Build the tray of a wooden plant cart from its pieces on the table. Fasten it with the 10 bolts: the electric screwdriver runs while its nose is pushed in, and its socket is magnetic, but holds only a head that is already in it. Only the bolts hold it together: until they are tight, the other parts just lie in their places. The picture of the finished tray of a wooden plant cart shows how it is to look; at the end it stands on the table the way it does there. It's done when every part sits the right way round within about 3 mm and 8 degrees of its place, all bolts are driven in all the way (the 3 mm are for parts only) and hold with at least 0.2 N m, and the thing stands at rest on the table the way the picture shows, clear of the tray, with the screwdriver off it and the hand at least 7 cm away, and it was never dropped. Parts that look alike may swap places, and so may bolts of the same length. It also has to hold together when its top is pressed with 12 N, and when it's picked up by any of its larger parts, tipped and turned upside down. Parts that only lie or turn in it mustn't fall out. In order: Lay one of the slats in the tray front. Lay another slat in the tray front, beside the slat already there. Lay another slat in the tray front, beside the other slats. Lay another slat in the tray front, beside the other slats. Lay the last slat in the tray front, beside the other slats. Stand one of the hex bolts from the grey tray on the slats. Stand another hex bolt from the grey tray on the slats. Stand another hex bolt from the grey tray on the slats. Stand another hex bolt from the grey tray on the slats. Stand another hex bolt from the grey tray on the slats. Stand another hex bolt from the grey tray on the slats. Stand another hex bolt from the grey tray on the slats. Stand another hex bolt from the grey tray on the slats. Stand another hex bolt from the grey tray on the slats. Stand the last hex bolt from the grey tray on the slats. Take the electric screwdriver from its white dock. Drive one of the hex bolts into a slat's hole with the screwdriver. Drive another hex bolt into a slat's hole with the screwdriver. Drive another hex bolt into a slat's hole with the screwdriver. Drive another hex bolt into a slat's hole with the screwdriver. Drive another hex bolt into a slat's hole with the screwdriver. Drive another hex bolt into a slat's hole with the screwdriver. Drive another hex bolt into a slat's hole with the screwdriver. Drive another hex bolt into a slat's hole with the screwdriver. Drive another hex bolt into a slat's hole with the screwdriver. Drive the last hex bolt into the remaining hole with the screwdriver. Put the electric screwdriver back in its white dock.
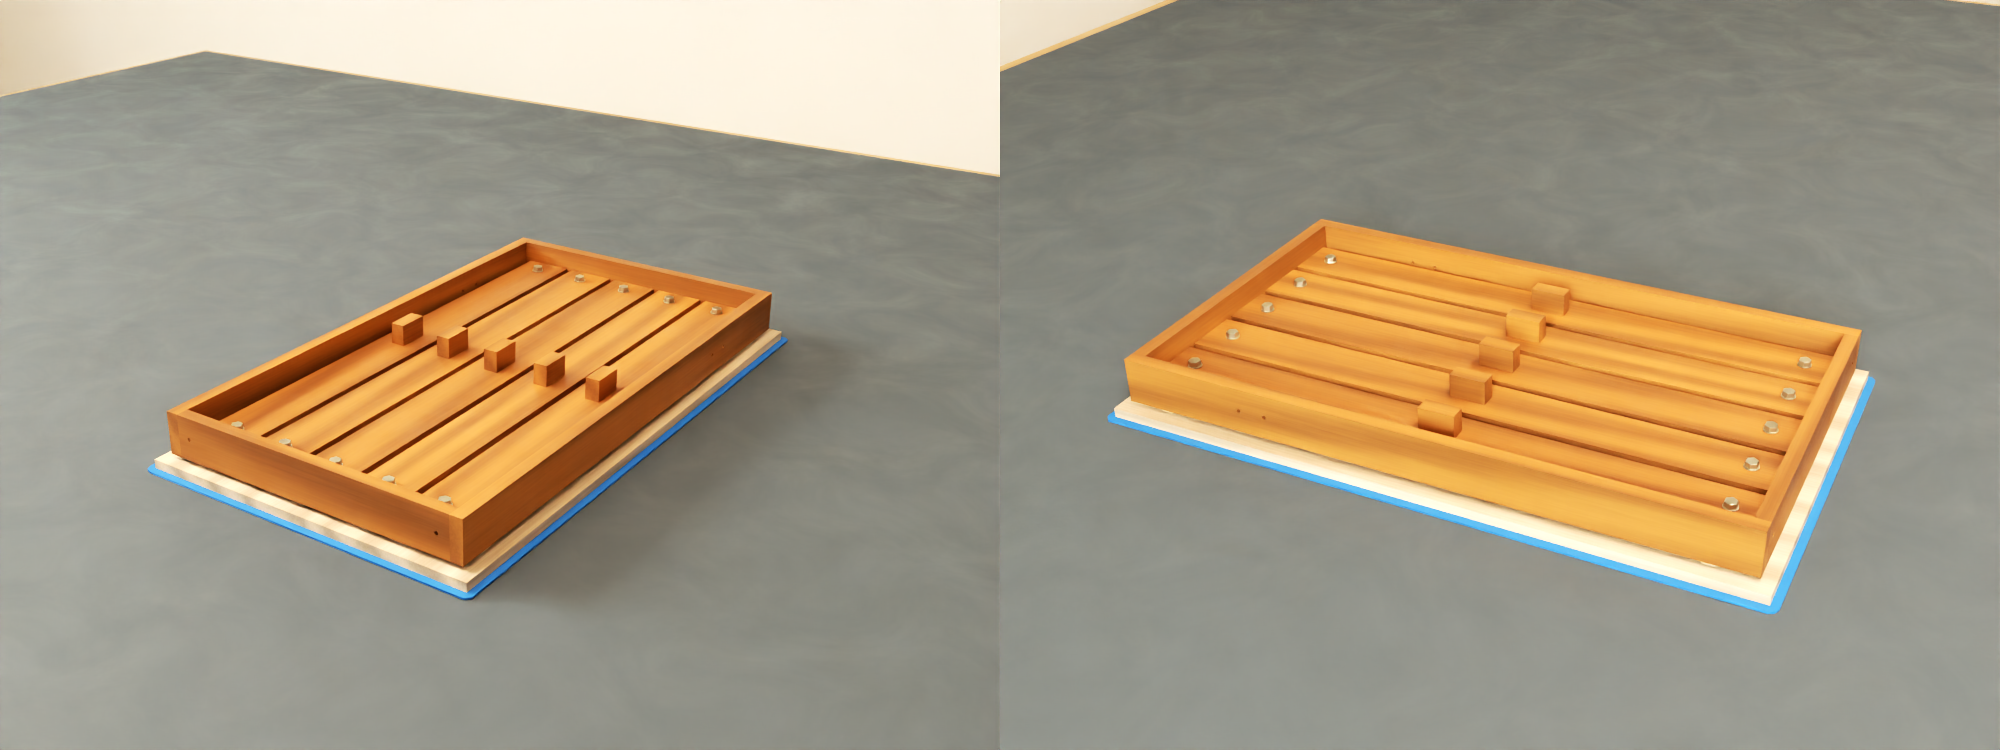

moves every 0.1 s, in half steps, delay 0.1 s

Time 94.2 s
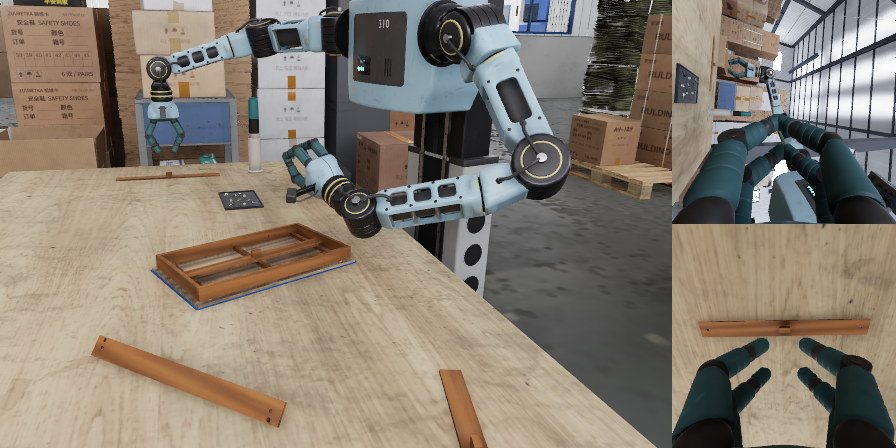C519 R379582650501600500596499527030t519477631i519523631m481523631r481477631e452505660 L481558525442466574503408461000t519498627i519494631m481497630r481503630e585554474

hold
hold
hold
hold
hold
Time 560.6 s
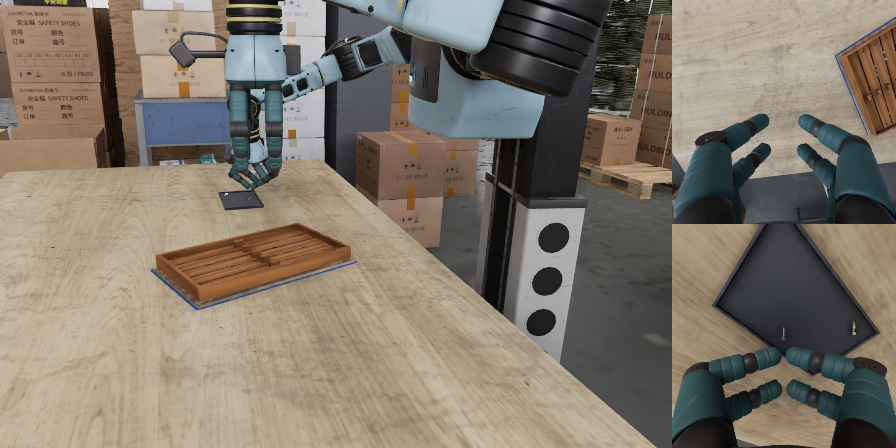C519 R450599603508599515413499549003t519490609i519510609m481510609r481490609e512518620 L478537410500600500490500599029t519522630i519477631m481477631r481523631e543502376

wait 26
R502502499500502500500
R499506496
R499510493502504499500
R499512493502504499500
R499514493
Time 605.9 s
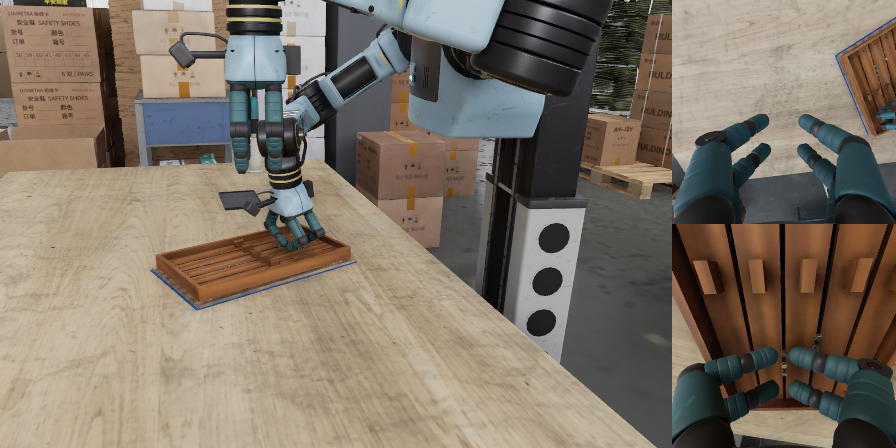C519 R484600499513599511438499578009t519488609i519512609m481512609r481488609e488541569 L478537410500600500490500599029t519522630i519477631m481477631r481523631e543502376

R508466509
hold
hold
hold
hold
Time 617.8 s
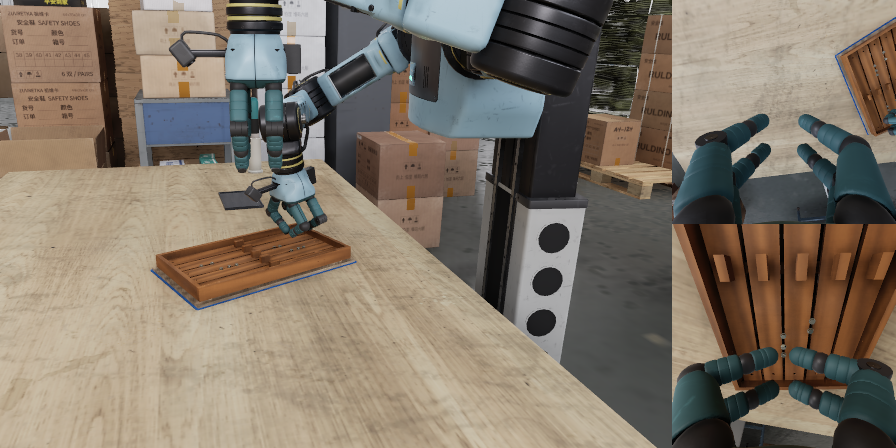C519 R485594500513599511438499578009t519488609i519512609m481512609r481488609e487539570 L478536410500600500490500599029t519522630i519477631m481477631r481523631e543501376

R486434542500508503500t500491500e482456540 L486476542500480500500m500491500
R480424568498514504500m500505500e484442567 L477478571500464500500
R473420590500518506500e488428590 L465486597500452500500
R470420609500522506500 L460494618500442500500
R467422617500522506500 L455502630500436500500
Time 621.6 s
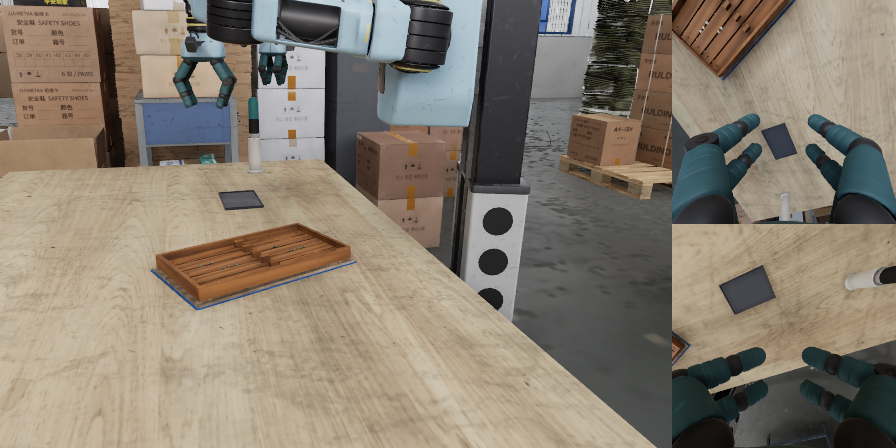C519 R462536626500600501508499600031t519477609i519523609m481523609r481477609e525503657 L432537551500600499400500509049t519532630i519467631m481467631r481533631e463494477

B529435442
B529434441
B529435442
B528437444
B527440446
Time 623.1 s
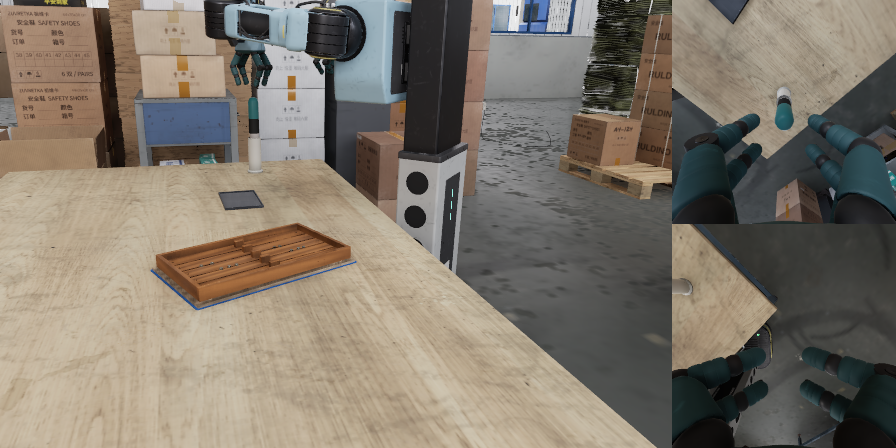C519 R497536731500600500549500587031t519477609i519523609m481523609r481477609e569503735 L438537675500600499413500550049t519532630i519467631m481467631r481533631e435494598

hold
hold
hold
hold
hold
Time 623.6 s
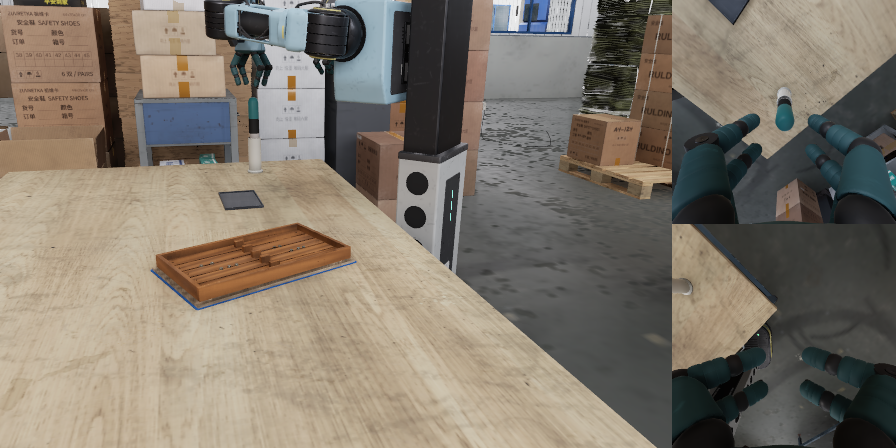C519 R497536730500600500549500587031t519477609i519523609m481523609r481477609e570503734 L439537675500600499413500550049t519532630i519467631m481467631r481533631e435494599

hold
hold
hold
hold
hold
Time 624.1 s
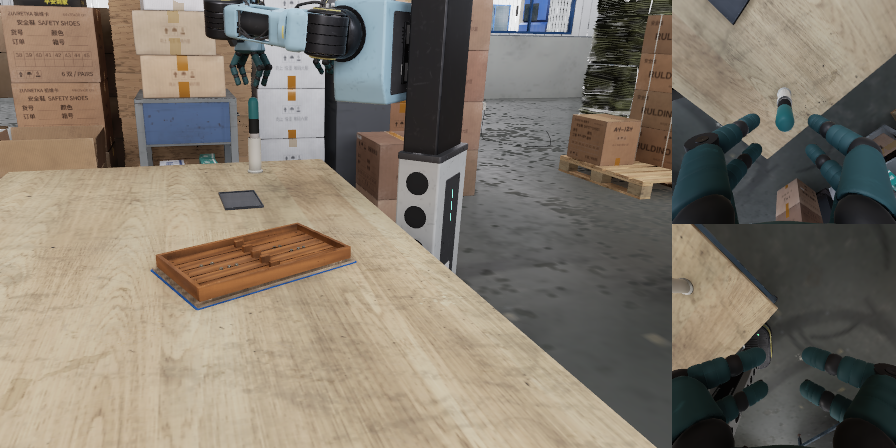C519 R497536730500600500549499587031t519477609i519523609m481523609r481477609e570503734 L438537674500600499413500550049t519532630i519467631m481467631r481533631e435494599

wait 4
L504498502
L505498503500502500500
L510498505
L510500505
L510500505
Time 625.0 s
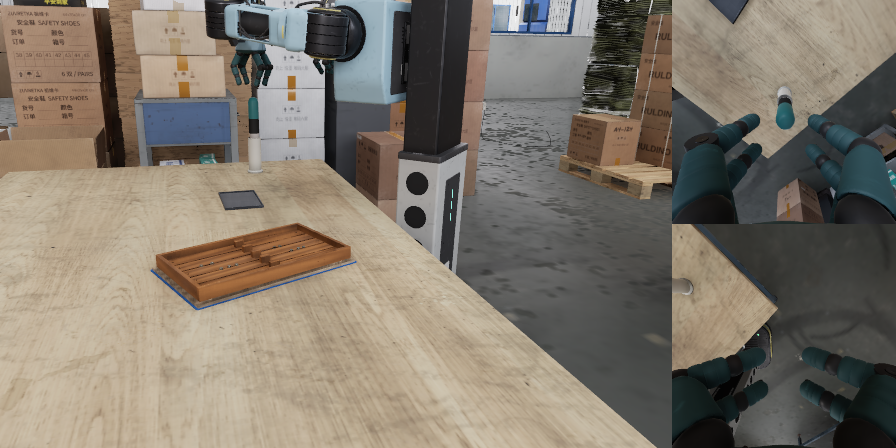C519 R497536730500600500549499587031t519477609i519523609m481523609r481477609e570503734 L439537675500600499414500550049t519532630i519467631m481467631r481533631e436494599

L507500505502502499500
hold
hold
L502500496500500500500
hold
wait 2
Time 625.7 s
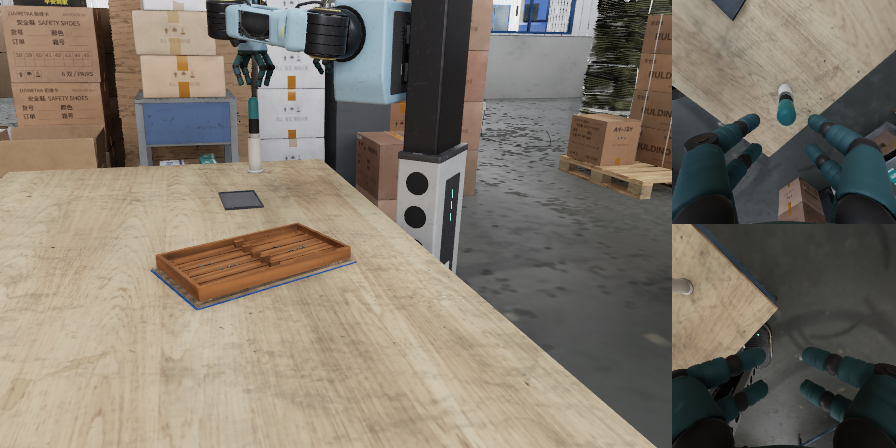C519 R497536730500600500549499587031t519477609i519523609m481523609r481477609e570503734 L440537676500600499414500551049t519532630i519467631m481467631r481533631e436494600

L500498497
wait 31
L500506497
L499518498t500498500i500503500m500503500r500497500
L496542498t500497500i500505500m500505500r500495500
L494568500t500492499i500513498m500513498r500487498
L496588498t500486498i500521495m500521495r500479495
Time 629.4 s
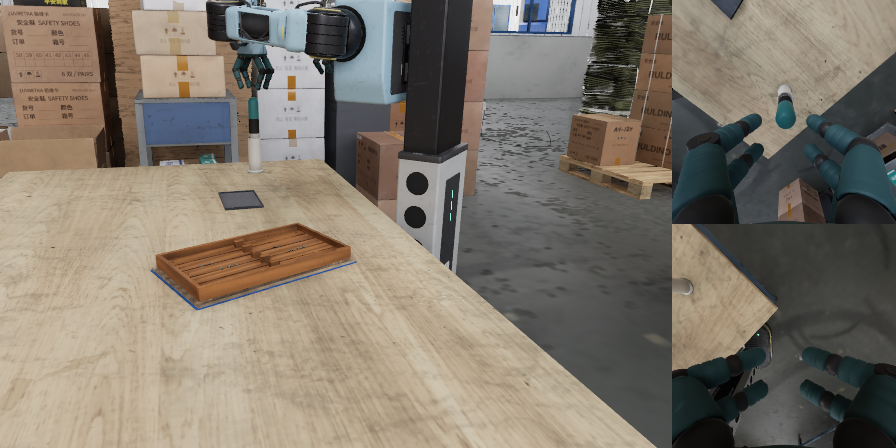C519 R497536730500600500549499587031t519477609i519523609m481523609r481477609e570503734 L440540677500600499414500551044t519530630i519470631m481470631r481530631e436496600

L499598498t500501501i500498501m500498501r500502501
L502602499i500491502m500491502
L503602497
L503588497
L503566497
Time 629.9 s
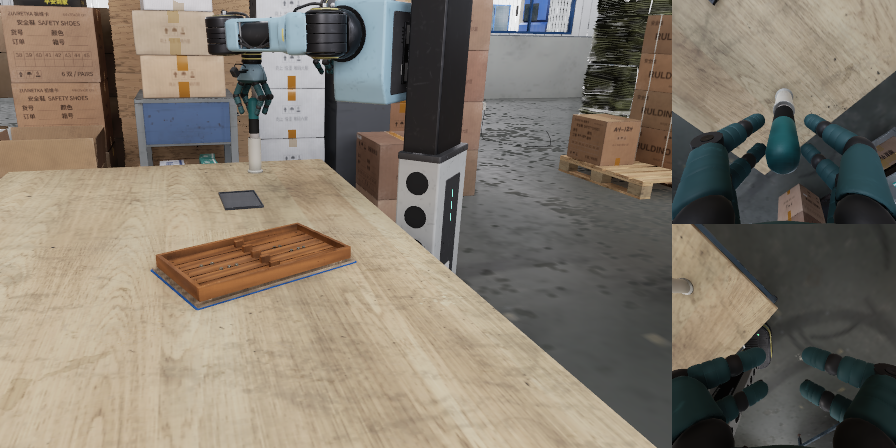C519 R497536730500600500549499587031t519477609i519523609m481523609r481477609e570503734 L439558677500600499414501551040t519529631i519472631m481472631r481527631e436504600

L503542497t500501500m500499500
hold
hold
hold
hold
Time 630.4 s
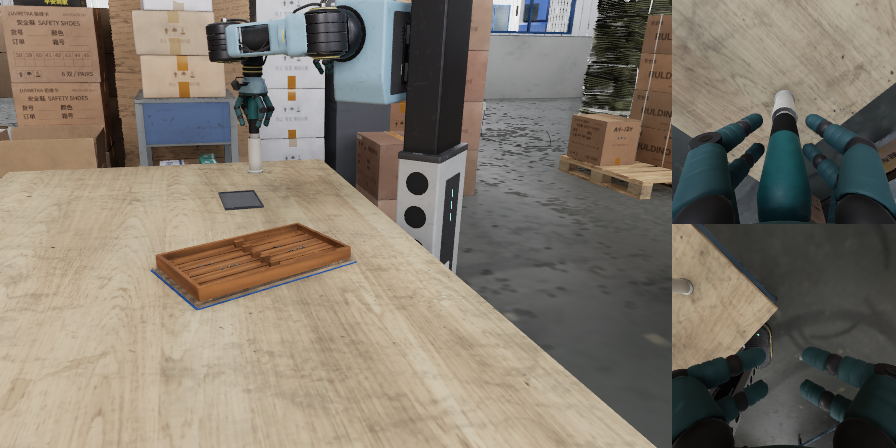C519 R497536730500600500549499587031t519477609i519523609m481523609r481477609e570503734 L440567677500600499414500551044t519530631i519470631m481470631r481529631e436508600

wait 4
L500502497
L500506497
L500510497
L500510497
L500510497
L502508496
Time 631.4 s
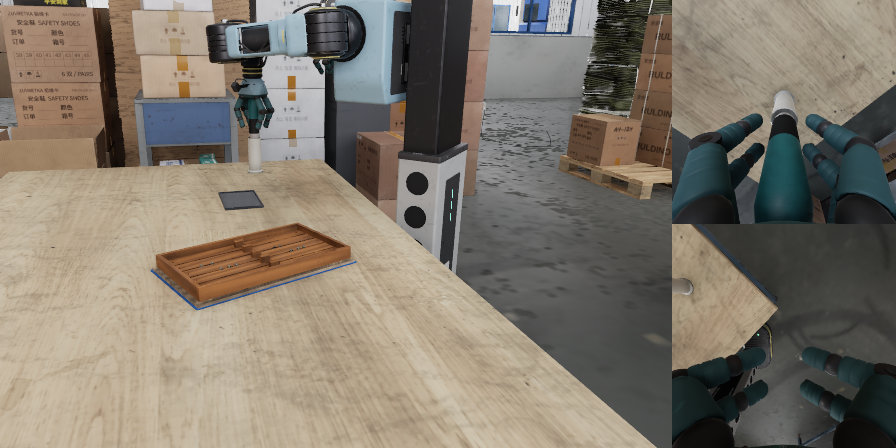C519 R497536730500600500549499587031t519477609i519523609m481523609r481477609e570503734 L439568677500600499414500551044t519530631i519470631m481470631r481529631e436509600

L502508496
L500508497
L500498497
hold
hold
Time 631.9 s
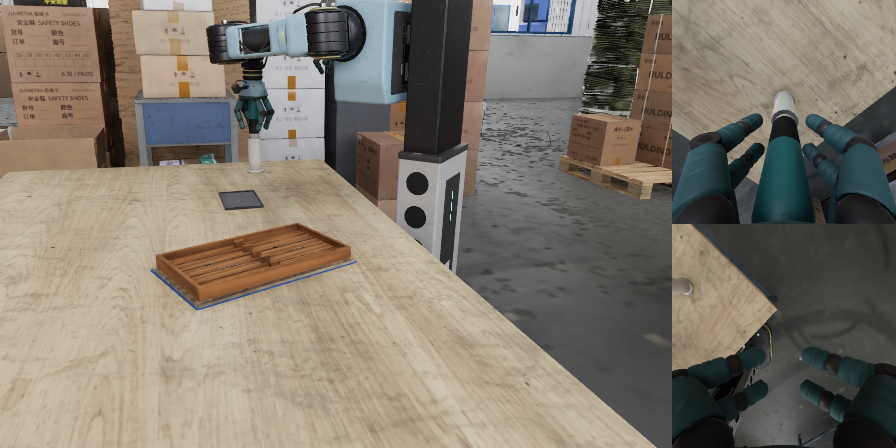C519 R497536730500600501549499587031t519477609i519523609m481523609r481477609e570503734 L440569677500600499414500551044t519530631i519470631m481470631r481529631e436509600

hold
hold
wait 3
Lt500495500i500505500m500505500r500495500
hold
Lt500495500i500505500m500505500r500494500
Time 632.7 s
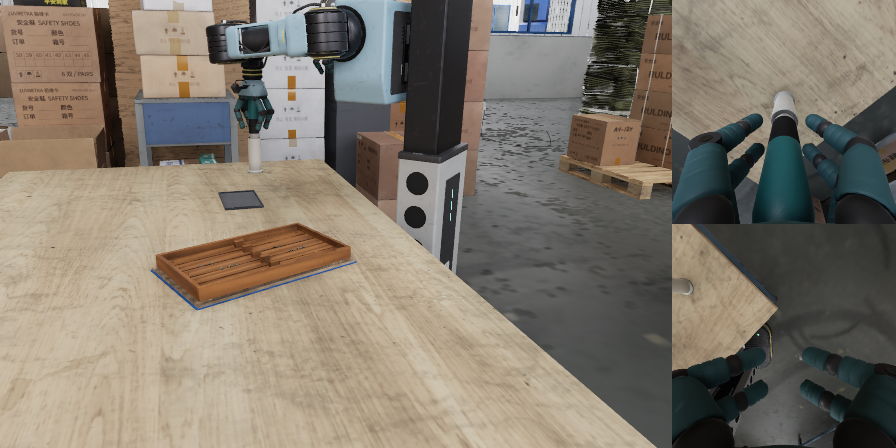C519 R497536730500600500549499587031t519477609i519523609m481523609r481477609e570503734 L439569677500600499414500551042t519529631i519471631m481471631r481529631e436509600

Lt500495500i500506500m500506500r500494500
Lt500495500i500506500m500506500r500494500
Lt500495500i500506500m500506500r500494500
Lt500495500i500506500m500506500r500494500
Lt500495500i500506500m500506500r500494500
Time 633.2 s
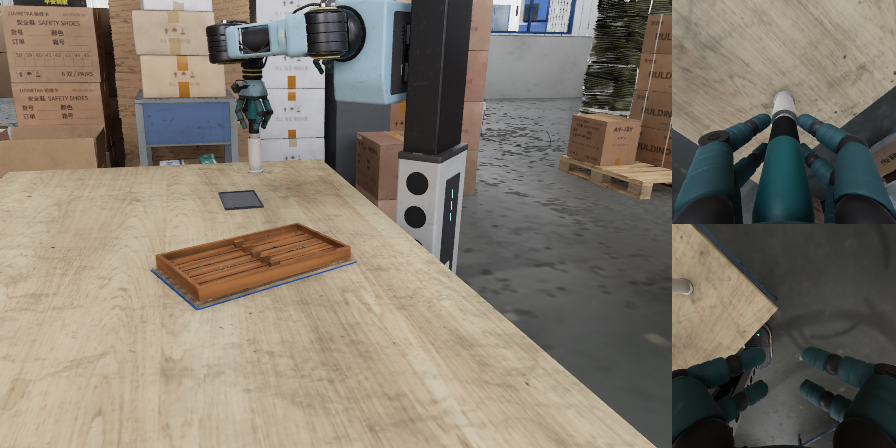C519 R497536730500600500549499587031t519477609i519523609m481523609r481477609e570503734 L439569677500600499414500551025t519521631i519479631m481479631r481520631e436509600

Lt500495500i500506500m500506500r500494500
Lt500495500i500506500m500506500r500494500
Lt500495500i500506500m500506500r500494500
Lt500495500i500501500m500506500r500494500
Lt500500499m500506500r500499500
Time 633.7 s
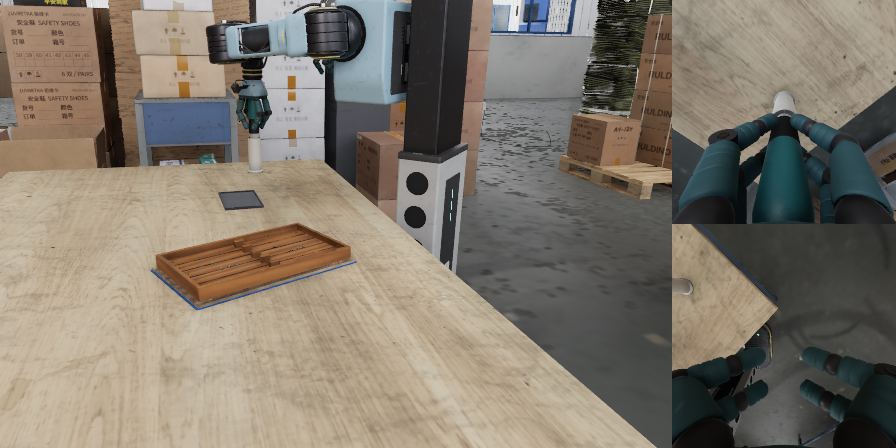C519 R497536730500600500549499587031t519477609i519523609m481523609r481477609e570503734 L439569677500600499414500551011t519514631i519487632m481488631r481512632e436509600

Lt500496498i500508497m500506497r500493497
Lt500491496i500516493m500512494r500487493
Lt500487494i500521490m500517490r500481490
Lt500488495i500519491
Li500518492m500516492
Lm500515493
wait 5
L500496497
L500488497
L502478499t499490496
L502462499i500518491
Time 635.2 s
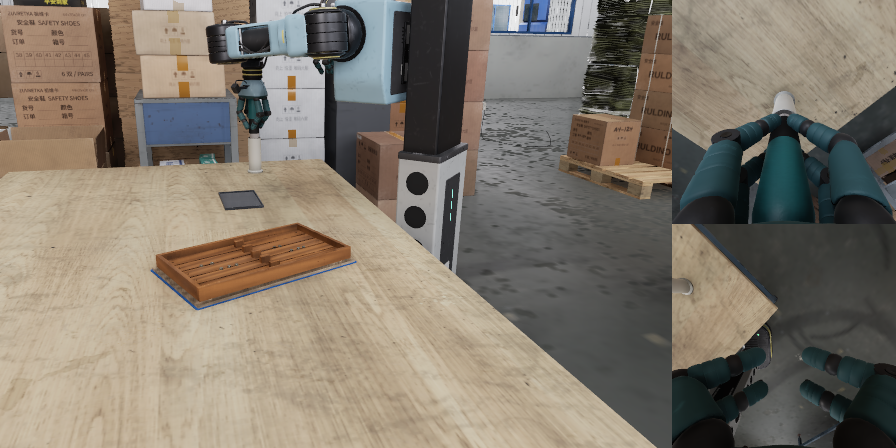C519 R497536730500600500549499587031t519477609i519523609m481523609r481477609e570503734 L439569677500600499414501551005t519511630i519490631m481492630r481509631e436509600

L503444497
L502426496r500484492
L502408496
L505400496
L503396497
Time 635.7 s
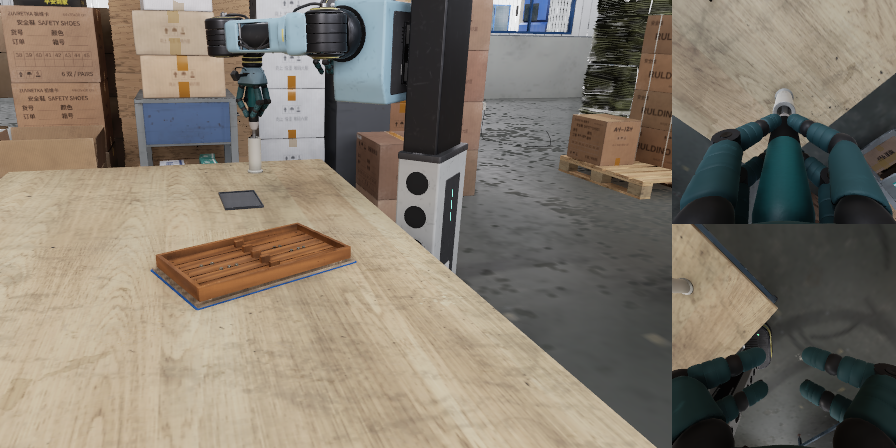C519 R497536730500600500549499587031t519477609i519523609m481523609r481477609e570503734 L440558677500600499414500551005t519511630i519490631m481492630r481509631e436504600

L503404497
L500414497
L500432497
L500448497
L502466496
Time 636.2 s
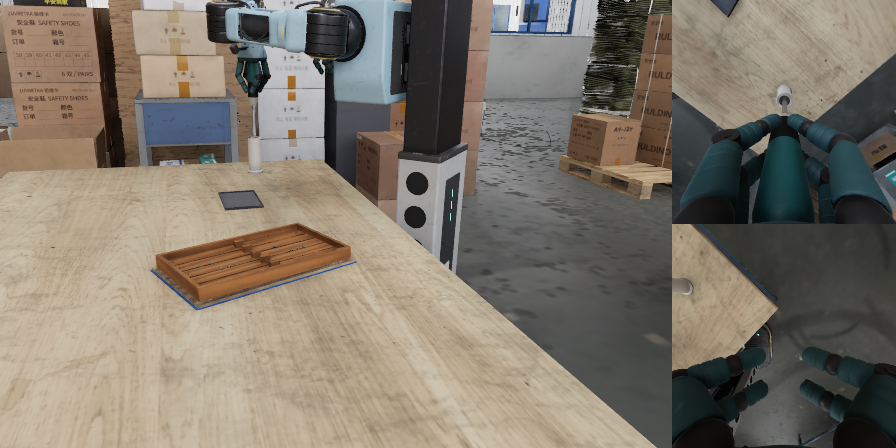C519 R497536730500600500549499587031t519477609i519523609m481523609r481477609e570503734 L440541677500600499414500551005t519511630i519490631m481492630r481509631e436496601

hold
hold
hold
hold
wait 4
B498502500
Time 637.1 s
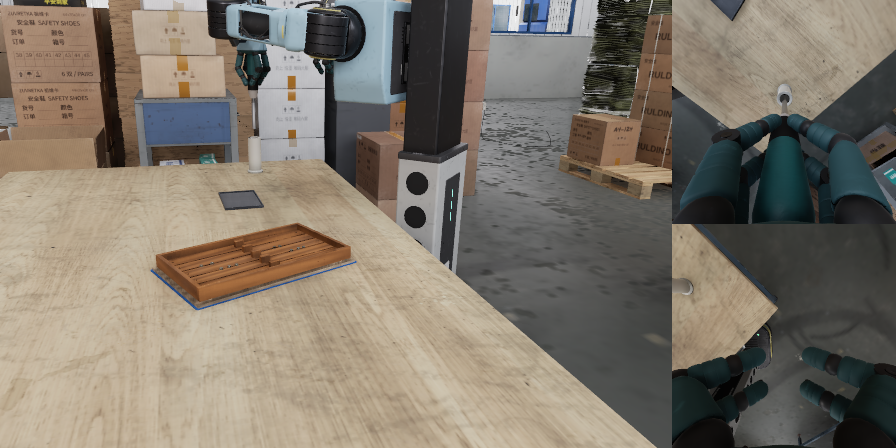C519 R497536730500600500549499587031t519477609i519523609m481523609r481477609e570503734 L440537677500600499414500551005t519511630i519490631m481492630r481509631e437494601

B495505500
Lr501484492 B490510500
Lr501484492 B485516500
Lr501484492 B479522500
Lr501484492 B475526500
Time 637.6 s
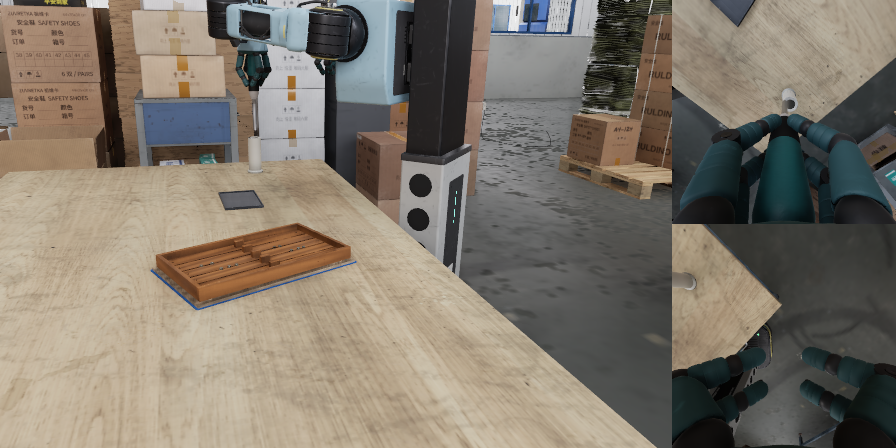C519 R499536724500600500549500587031t519477609i519523609m481523609r481477609e571503729 L441537671500600499414501551005t519511630i519490631m481492630r481509631e438494595

Lm501515492r501484492 B470530499
Li501518491m501515492r501484492 B467535499
Li501518491m501515492r501484492 B463539500
Li501518491r501484492 B459542500
Li501518491m501514493r501484492 B456545499
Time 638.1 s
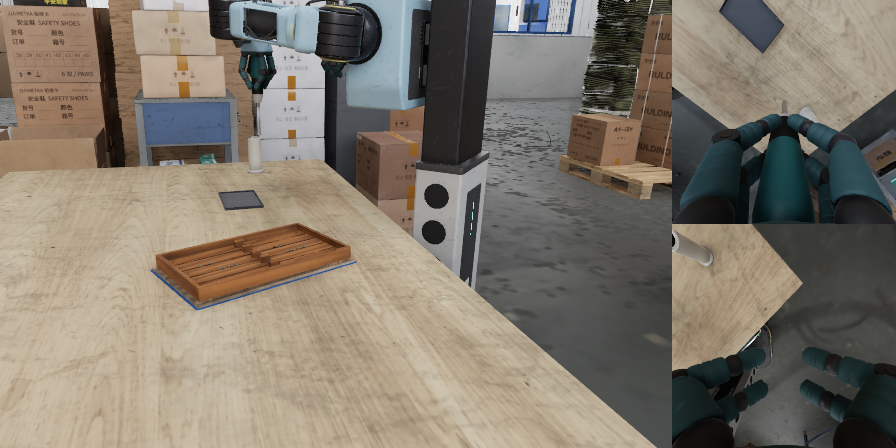C519 R505536700500600500549500587031t519477609i519523609m481523609r481477609e577503707 L447537647500600499414501551005t519511630i519490631m481492630r481509631e443494573

Li501518491m501514493r501484492 B454548499
Li501518491m501515493r501484492 B451550500
Li501518491m501515492r501484492 B449552500
Li501518491m501515492r501484492 B448554499
Li501518491m501515492r501484492 B448554499
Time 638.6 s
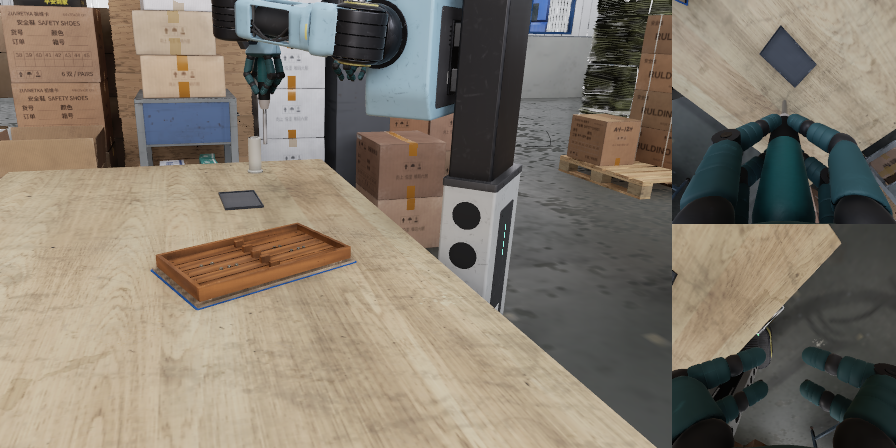C519 R514536665500600500549499587031t519477609i519523609m481523609r481477609e585503673 L456537612500600499414500551005t519511630i519490631m481492630r481509631e452494539

Li501518491m501514493r501484492 B448554500
Li501518491m501514493r501484492 B448554500
Li501518491m501514493r501484492 B448554499
Li501518491m501515493r501484492 B450552499
Li501518491m501515493r501484492 B452550499
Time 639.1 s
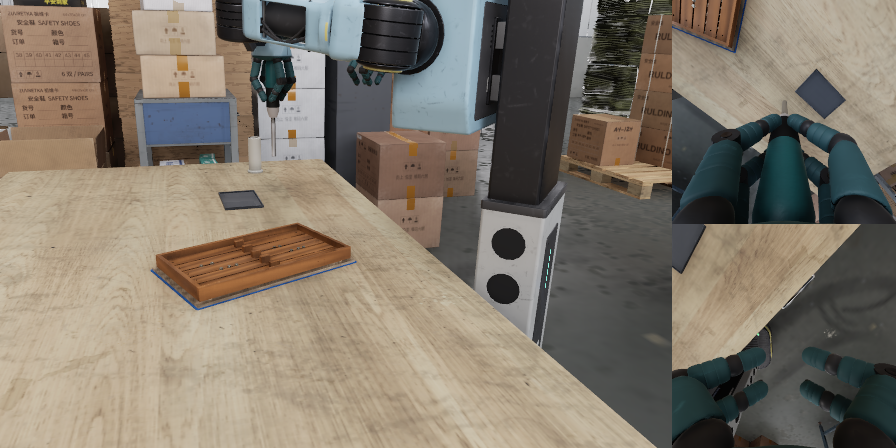C519 R523536627500600500549499587031t519477609i519523609m481523609r481477609e595503634 L466537574500600499414501552005t519511630i519490631m481492630r481509631e461494502

Li501518491m501515492r501484492 B454548500
Li501518491m501515492r501484492 B456545500
Li501518491m501514492r501484492 B459542500
Li501518491m501514492r501484492 B463538499
Li501518491m501514493r501484492 B467534499
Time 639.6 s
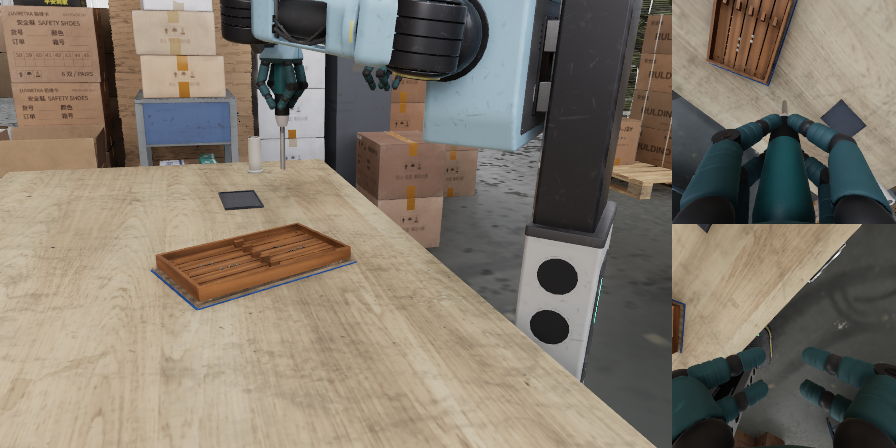C519 R531536595500600501549499587031t519477609i519523609m481523609r481477609e603503601 L474537542500600499414500552005t519511630i519490631m481492630r481509631e470494469

Li501518491m501514493r501484492 B471530500
Li501518491m501514493r501484492 B476525500
Li501518491m501514493r501484492 B480520500
L500498500i501518491m501514493r501484492 B485516500
Li501518491m501514493r501484492 B490511500
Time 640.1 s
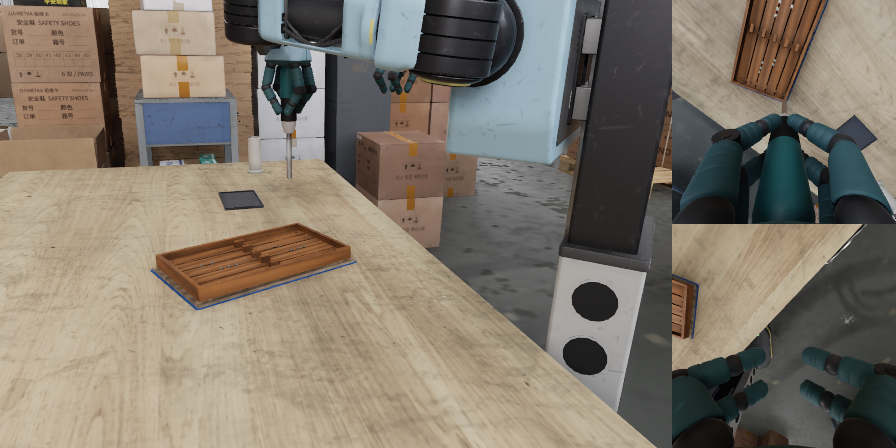C519 R536536576500600501550499587031t519477609i519523609m481523609r481477609e608503581 L478537523500600499414500552005t519511630i519490631m481492630r481509630e475494449

Li501518491m501514493r501484492 B495505500
Li501518491m501514493r501484492
Li501518491m501514493r501484492
Li501518491m501514493r501484492
Li501518491m501514493r501484492
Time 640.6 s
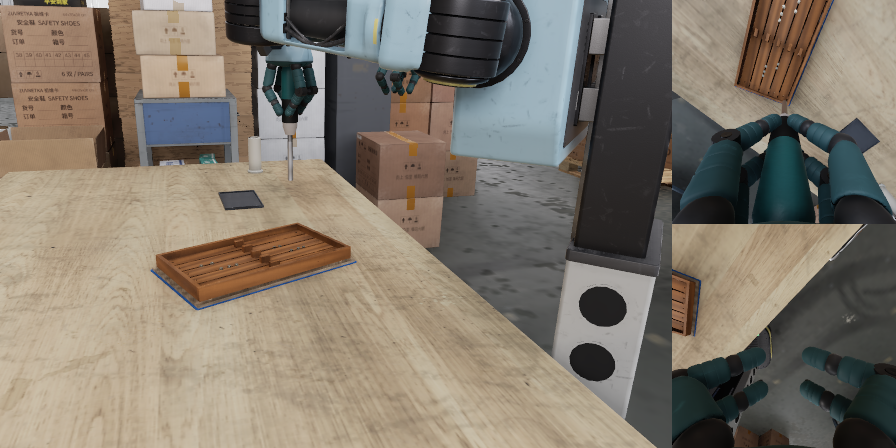C519 R537536574500600500550499587031t519477609i519523609m481523609r481477609e609503577 L479537521500600499414501552005t519511630i519490631m481492630r481509630e476494445

Li501518491m501514493r501484492
Li501518491m501514493r501484492
Li501518491m501514493r501484492
Li501518491m501514493r501484492
Li501518491m501514493r501484492
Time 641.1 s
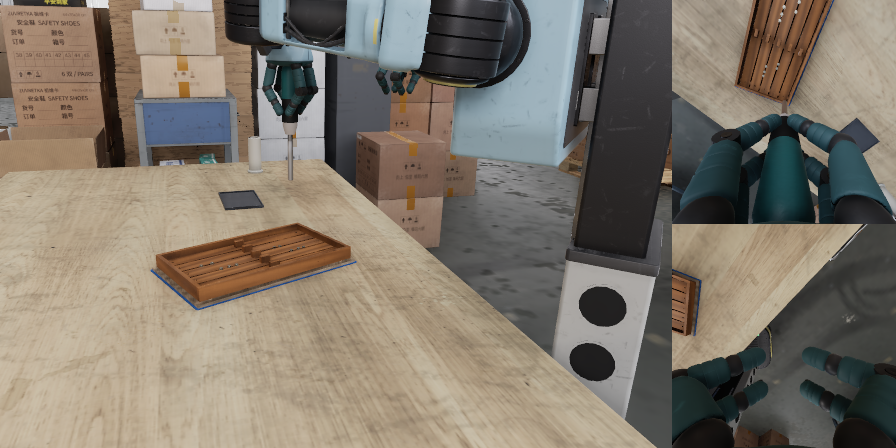C519 R537536574500600500549499587031t519477609i519523609m481523609r481477609e609503577 L479537521500600499414500552005t519511630i519490631m481492630r481509630e475494445

Li501518491m501514493r501484492
Li501518491m501514493r501484492
Li501518491m501514493r501484492
Li501518491m501514493r501484492
Li501518491m501514493r501484492
Li501518491m501514493r501484492
Li501518491m501514493r501484492
L496498490500502500500i501518491m501514493r501484492
L491500481500504500500i501518491m501514493r501484492
L480506462500508500500i501518491m501514493r501484492
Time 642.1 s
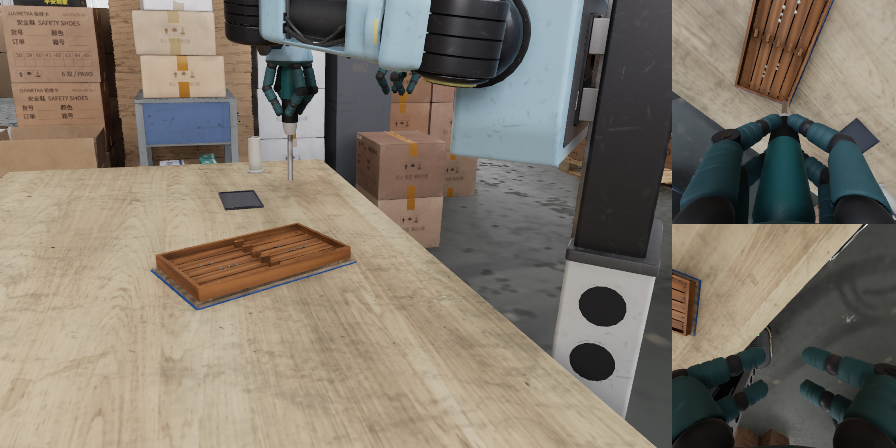C519 R537536574500600500550499587031t519477609i519523609m481523609r481477609e609503577 L479537521500600499415500552005t519511630i519490631m481492630r481509630e475494445

L469510440500512500500i501518491m501514493r501484492
L457514415500518500500i501518491m501514493r501484492
L447516394500522500500i501518491m501514493r501484492
L441520384500524500500i501518491m501514493r501484492
L438522381500526500500i501518491m501514493r501484492
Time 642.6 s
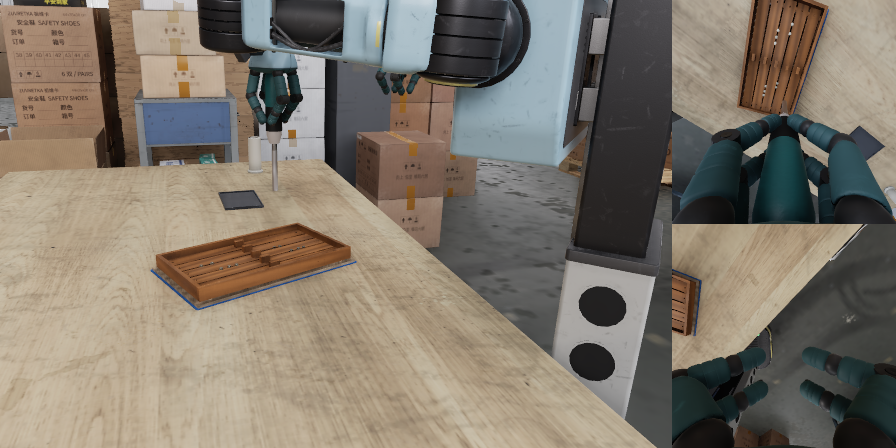C519 R537536574500600500550500587031t519477609i519523609m481523609r481477609e609503577 L471540508500600500420500560005t519511630i519490631m481492630r481508630e469496433

L438526381499526498500i501518491m501514493r501484493
L438528381499526498500i501518491m501514493r501485493
L442530386499524498500i501518491m501514493r501485493
L446530393498522501500i501518491m501514493r501485492
L456536411498520501500i501518491m501514493r501485492
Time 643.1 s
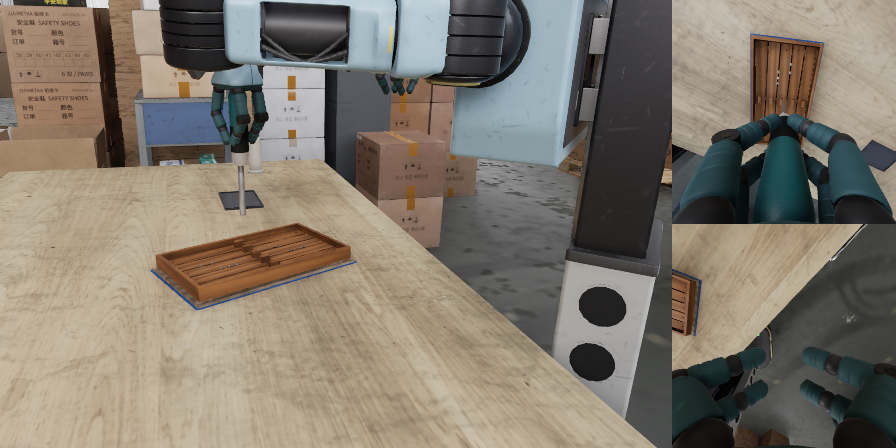C519 R537536574500600500550500587031t519477609i519523609m481523609r481477609e609503577 L459545486500600500432500573005t519511630i519490631m481492630r481508631e465500411

L466544431498516501500i501518491m501514493r501485492
L479548455i501518490m501514493r501485492
L489546475i500517492m500515493r500484492
L495536488
L499526496
